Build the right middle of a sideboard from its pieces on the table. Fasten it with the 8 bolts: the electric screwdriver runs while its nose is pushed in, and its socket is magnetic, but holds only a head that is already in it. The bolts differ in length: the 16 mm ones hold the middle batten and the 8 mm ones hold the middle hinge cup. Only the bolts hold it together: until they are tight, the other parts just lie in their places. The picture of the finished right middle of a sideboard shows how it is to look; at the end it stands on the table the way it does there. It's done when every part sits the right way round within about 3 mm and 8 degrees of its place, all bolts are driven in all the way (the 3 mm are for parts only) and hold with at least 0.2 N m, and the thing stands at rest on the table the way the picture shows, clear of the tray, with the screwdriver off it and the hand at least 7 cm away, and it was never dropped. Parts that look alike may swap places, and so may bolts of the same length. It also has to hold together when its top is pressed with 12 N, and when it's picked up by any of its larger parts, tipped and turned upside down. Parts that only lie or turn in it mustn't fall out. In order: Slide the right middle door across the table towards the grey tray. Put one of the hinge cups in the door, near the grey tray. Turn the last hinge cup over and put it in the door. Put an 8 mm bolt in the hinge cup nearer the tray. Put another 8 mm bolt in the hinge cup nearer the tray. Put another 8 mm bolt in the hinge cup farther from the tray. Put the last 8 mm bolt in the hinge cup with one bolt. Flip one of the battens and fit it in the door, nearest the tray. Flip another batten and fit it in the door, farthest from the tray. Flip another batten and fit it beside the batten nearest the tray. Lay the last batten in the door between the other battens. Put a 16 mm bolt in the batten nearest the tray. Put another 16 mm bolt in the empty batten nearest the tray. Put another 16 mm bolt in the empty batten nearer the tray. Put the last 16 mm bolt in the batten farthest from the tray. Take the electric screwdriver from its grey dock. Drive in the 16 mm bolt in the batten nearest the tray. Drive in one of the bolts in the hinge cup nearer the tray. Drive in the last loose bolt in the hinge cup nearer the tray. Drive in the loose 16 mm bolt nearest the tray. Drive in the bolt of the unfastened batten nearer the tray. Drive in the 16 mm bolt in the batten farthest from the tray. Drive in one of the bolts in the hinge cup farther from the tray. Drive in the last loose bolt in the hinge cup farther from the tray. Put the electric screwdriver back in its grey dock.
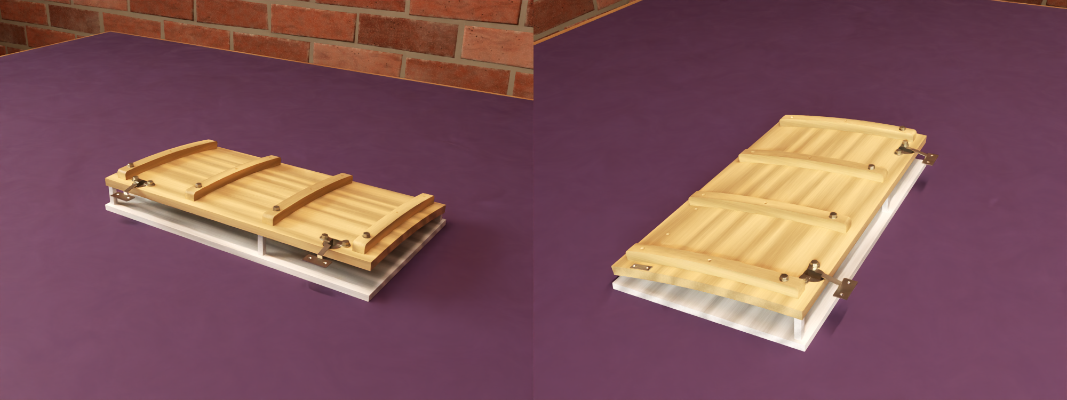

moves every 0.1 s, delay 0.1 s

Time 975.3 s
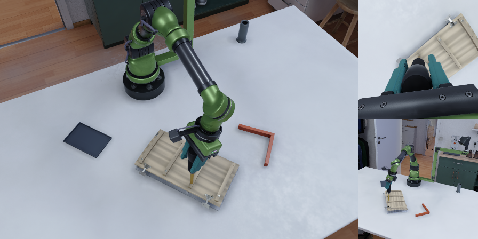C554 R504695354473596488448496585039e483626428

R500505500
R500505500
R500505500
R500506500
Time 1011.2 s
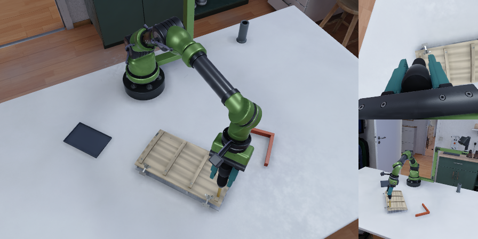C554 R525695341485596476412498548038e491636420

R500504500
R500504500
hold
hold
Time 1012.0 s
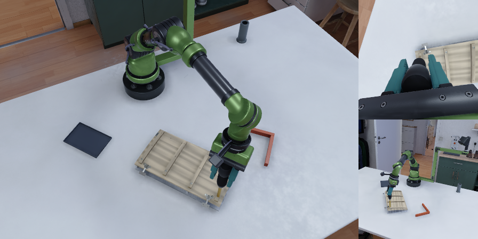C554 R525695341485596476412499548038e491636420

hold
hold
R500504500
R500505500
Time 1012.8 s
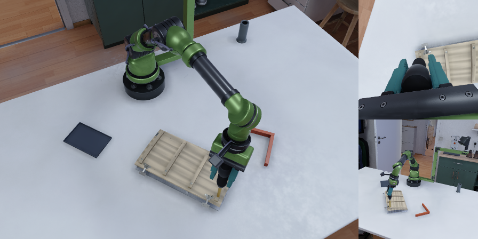C554 R525695342485596476412499548038e491636420

R500506500
hold
hold
R500506500
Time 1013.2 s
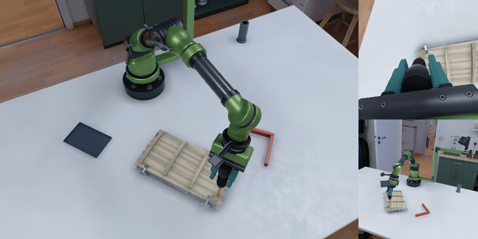C554 R525696342485596475412499548038e491636420

hold
R500506500
R500507500
hold
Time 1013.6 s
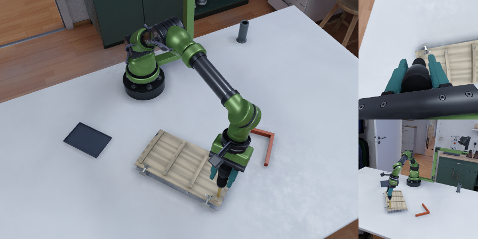C554 R525696342485596475412499548038e491636420

hold
hold
hold
hold
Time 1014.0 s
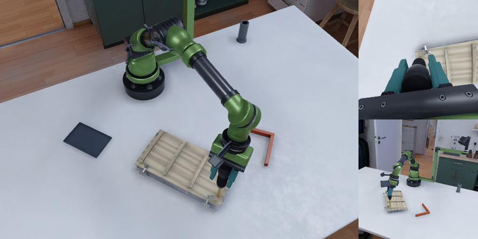C554 R525696342485596475412499548038e491636420

hold
R500507500
hold
hold
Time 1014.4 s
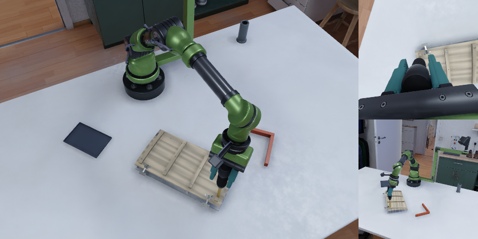C554 R525696342485596475412499548038e491636420

hold
hold
hold
R500507500
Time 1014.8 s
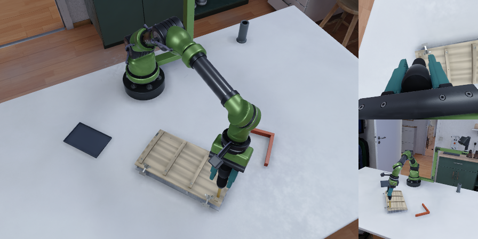C554 R525696342485596475412499548038e491636420

hold
hold
hold
hold
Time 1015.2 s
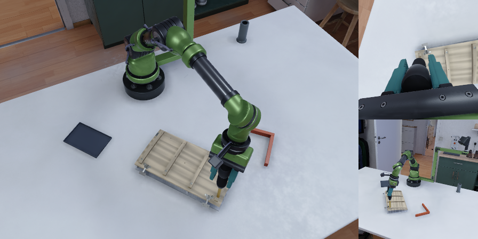C554 R525696342485596475412499548038e491636420

R500507500
hold
hold
hold
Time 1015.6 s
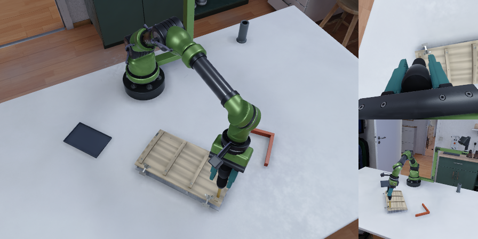C554 R525697342485596475412499548038e491636420

hold
R500507500
hold
hold
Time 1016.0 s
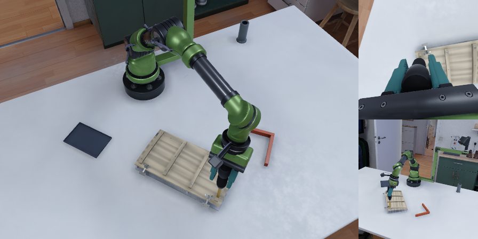C554 R525697342485596475412499548038e491636420

hold
hold
R500507500
hold
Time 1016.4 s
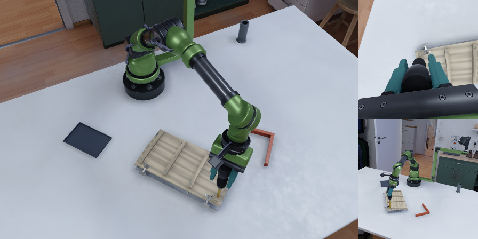C554 R525697342485596475412499548038e491636420

hold
hold
R500507500
hold
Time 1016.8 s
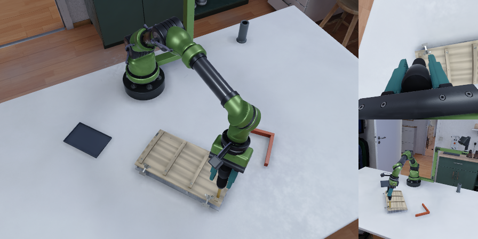C554 R525697341485596475412499548038e491636420

hold
hold
hold
hold
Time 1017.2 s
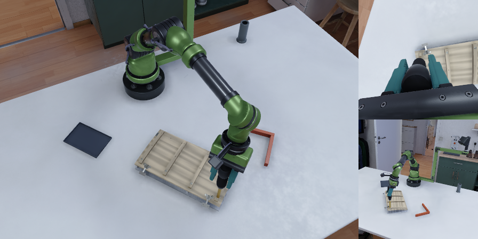C554 R525697341485596475412499548038e491636420

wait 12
R500505500
R499504500
R498502501499500499500
R496501502498500497500
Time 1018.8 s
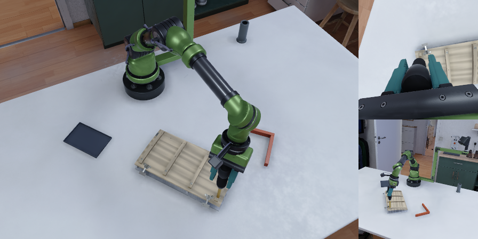C554 R525697342486596475412500548038e490635421

R492502504497500494500
R489503506495500491500
R487504507495500490500
R486505507495501489500
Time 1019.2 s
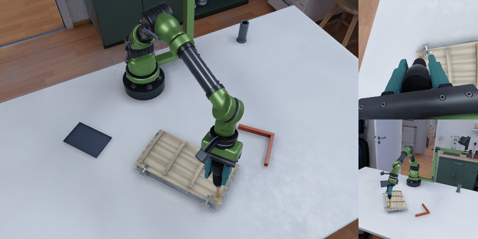C554 R521697344499595467413515546038e481626427

R486506508495501489500
R487507508495501490500
R488507507496500491500
R489507507497500493500
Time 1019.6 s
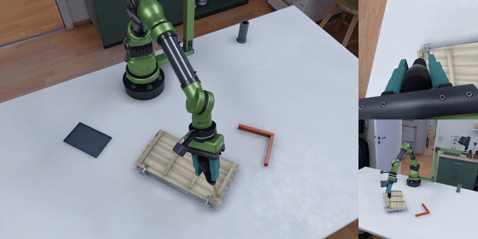C554 R515698347516590459418535545038e472619434

R493506505498500496500
R496504503500500499500
hold
R499502501
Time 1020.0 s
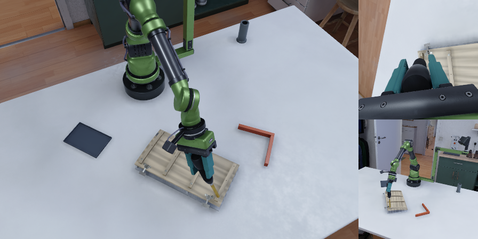C554 R513699348521587456420541543038e469618437

R499500501
R499499501
R499497501
R500495501
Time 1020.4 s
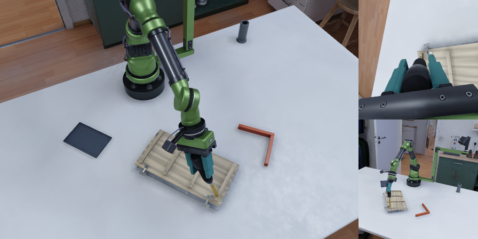C554 R513698348519588457419539544038e469618437

hold
hold
hold
hold
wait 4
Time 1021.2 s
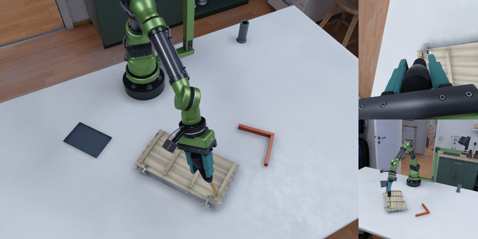C554 R513697348519588457419539544038e469618437

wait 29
R501498500501500501500
R503495499502500503500
R507493497504500507500
R512493495507500513500
R514494494509500517500
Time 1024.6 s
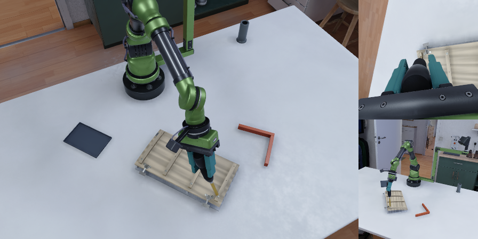C554 R515695347511592462416529545038e474621433

R516496494509500518500
R514499495507500515500
R509502497505500510500
R504502498503500505500
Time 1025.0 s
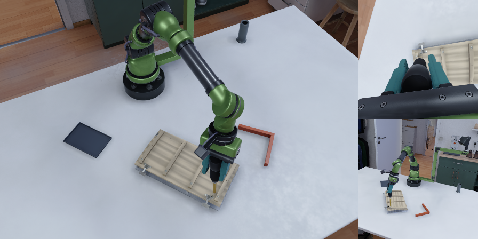C554 R521694345488596474412502548038e486631423

R502500499501500502500
hold
hold
hold
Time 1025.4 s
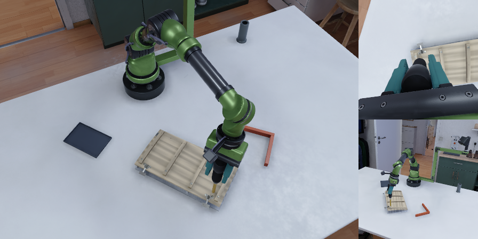C554 R522695344485596476412499548038e487632422

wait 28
R499500499
R498501496
R498502494
R498502495
R499501497
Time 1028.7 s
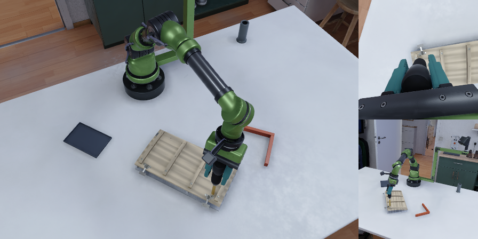C554 R521696343485596476412499547038e487633421

hold
R500500499
R500501500
R499502500
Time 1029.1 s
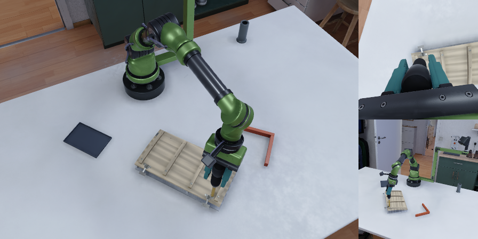C554 R521696342485596476412499547038e487634421

R500502500
R500502499
R500500499
R500500497
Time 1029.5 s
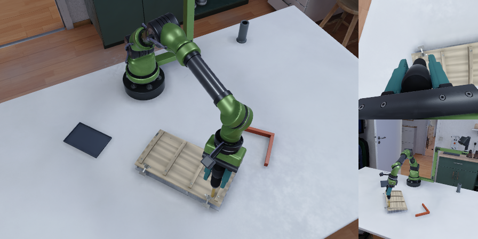C554 R521697342485596476412499547038e487634420

R501500496
R501500497
R502500499
hold
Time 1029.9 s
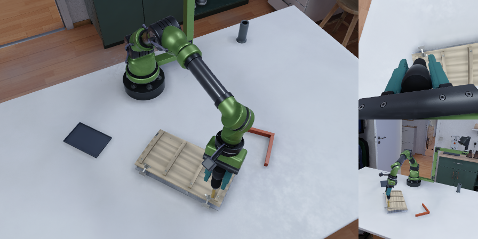C554 R521697341485596476412498548038e488635420

R500499502
R499499502
R498499501
hold
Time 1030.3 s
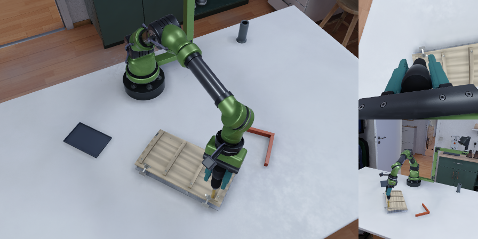C554 R521697341485596475412499547038e488634420

R499499499
hold
R501500499
hold
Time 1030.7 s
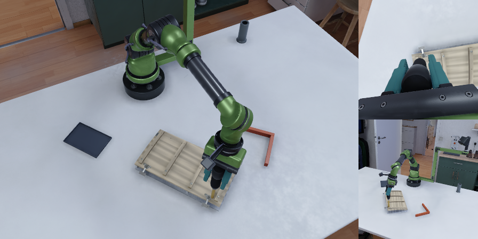C554 R521697341486596476412499548038e488635420

hold
R500499501
hold
hold
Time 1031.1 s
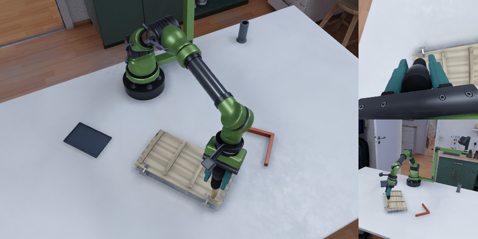C554 R521697341485596475412499548038e488634420

hold
hold
hold
hold
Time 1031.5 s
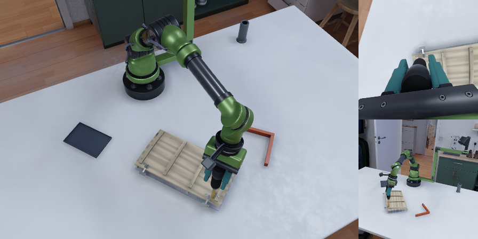C554 R521697341485596475412499548038e488634420

hold
hold
hold
hold
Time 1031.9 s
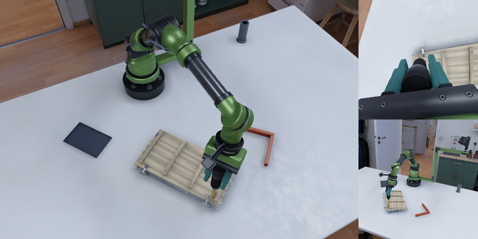C554 R521697341485596475412499548038e488634420

hold
hold
hold
hold
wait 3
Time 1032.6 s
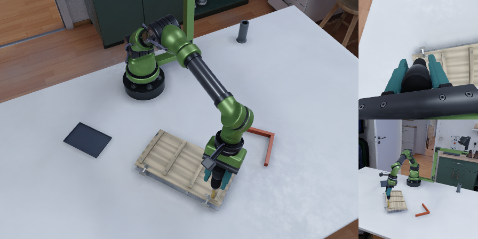C554 R521697341485596475412499548038e488634420

hold
hold
hold
hold
hold
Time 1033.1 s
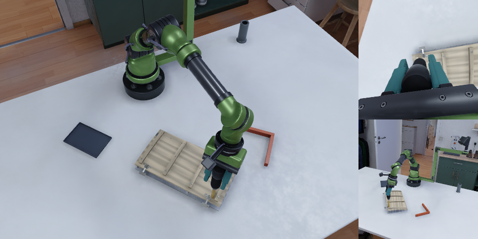C554 R521697341485596475412499548038e488634420

hold
hold
hold
hold
hold
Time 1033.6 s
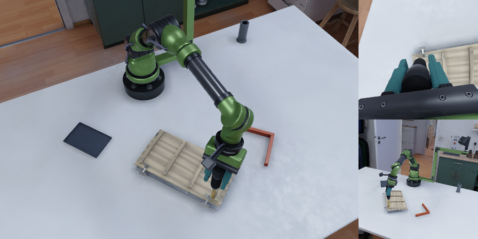C554 R521697341485596475412499548038e488634420

hold
R500500500
R500502500
R500503500
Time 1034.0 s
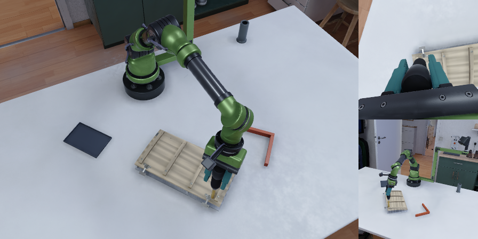C554 R521697341485596475412499547038e488634420

R500505500
R500506500
hold
R500505500
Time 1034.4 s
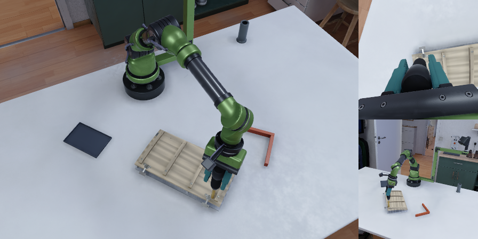C554 R521698341485596475412499547038e488635420

R500506500
hold
hold
R500506500
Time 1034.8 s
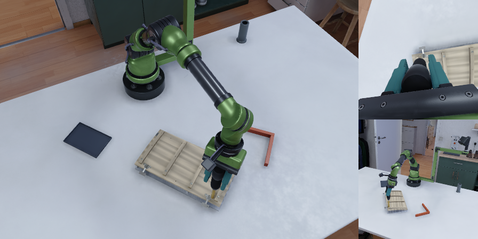C554 R521698341485596475412499547038e488635420

hold
hold
R500506500
hold
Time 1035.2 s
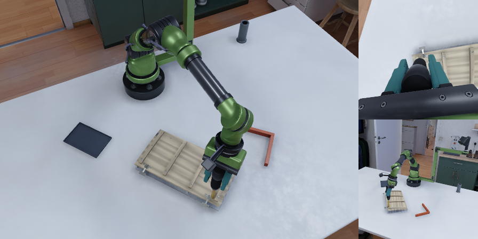C554 R521698341485596475412499547038e488635420

R500507501
hold
R500506500
hold
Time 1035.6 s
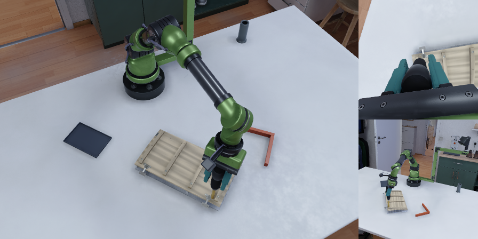C554 R521699341485596475412499547038e488635420

hold
hold
R500507500
hold
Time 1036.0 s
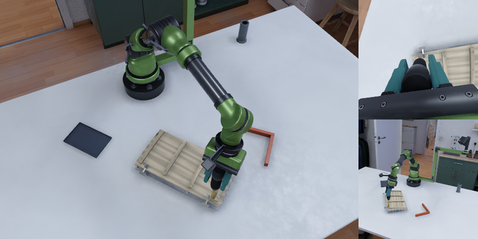C554 R521699341485596475412499547038e488635420

hold
hold
hold
hold
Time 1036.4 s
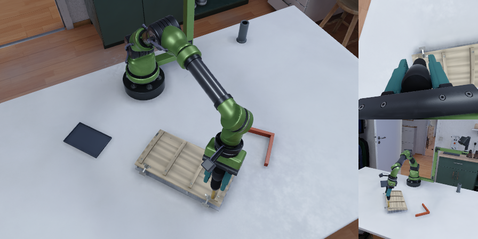C554 R521699341485596475412499547038e488635420

hold
R500507500
hold
hold
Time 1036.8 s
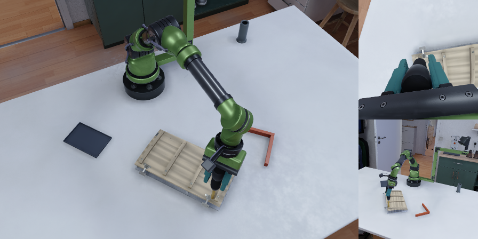C554 R521699341485596475412498547038e488635420

hold
hold
hold
hold
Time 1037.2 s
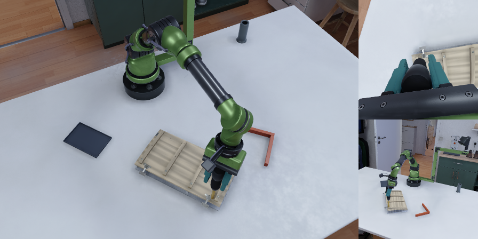C554 R521699341485596475411498546038e488635420

hold
hold
hold
hold
